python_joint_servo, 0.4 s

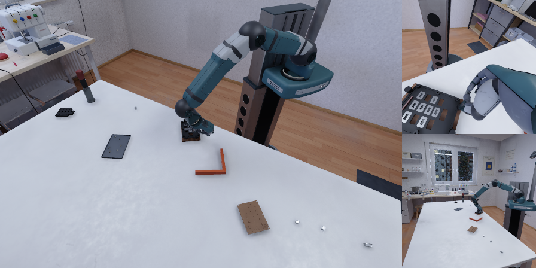R joints 87 62 73 73 -141, 56 -494 47, -38 -4 -92, 46 86 -22, 3, tips 18 33 107, 18 58 108, 6 43 69. Torso joints 641. Base. Camera 709 -822 780, -63 31 -71, 43 90 2
arm.servo_j([1.513, 1.089, 1.281, 1.281, -2.457])
arm.gripper.move(0.003)
arm.move_thumb(0.018, 0.033, 0.107)
arm.move_index(0.018, 0.058, 0.108)
arm.move_middle(0.006, 0.043, 0.069)
torso.move(0.641)
base.move(0.000, 0.000, 0.000)

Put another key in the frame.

arm.servo_j([1.608, 1.164, 1.153, 1.462, -2.743])
arm.gripper.move(0.001)
arm.move_thumb(0.017, 0.034, 0.105)
arm.move_index(0.018, 0.056, 0.107)
